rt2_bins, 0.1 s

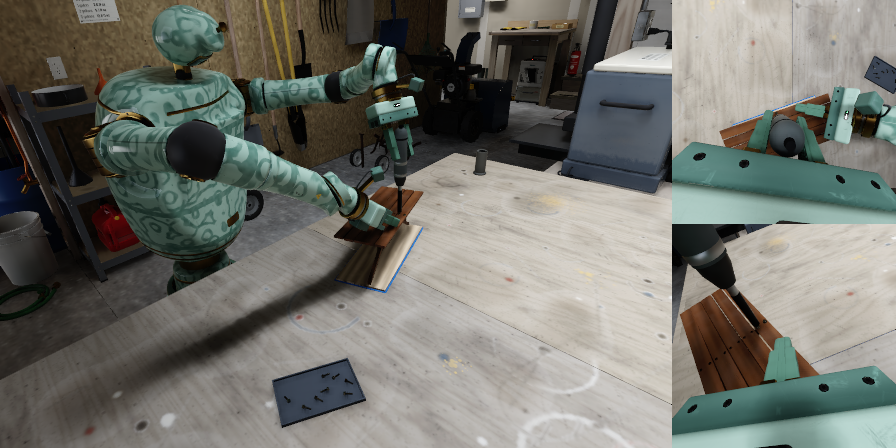R 624 -20 139, 52 62 -59, 77 -64 1, 0. L 632 42 288, 31 -26 -91, -64 -77 0, 31. Base. Camera 782 -847 601, -30 82 -48, 95 31 -6

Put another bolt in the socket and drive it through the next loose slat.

0 128 128 128 128 128 128 255 129 128 134 128 128 128 255 128 128 128
